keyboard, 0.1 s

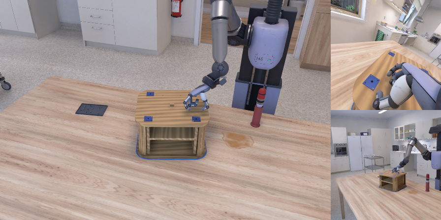R 134 704 1039, 0 89 -46, -100 0 0, 28, tips 13 11 91, 13 67 91, 5 36 62, -8 34 56. Base. Camera 912, 0 56 83, 100 -1 0

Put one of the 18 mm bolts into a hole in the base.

> x1 thumb 0 1 0
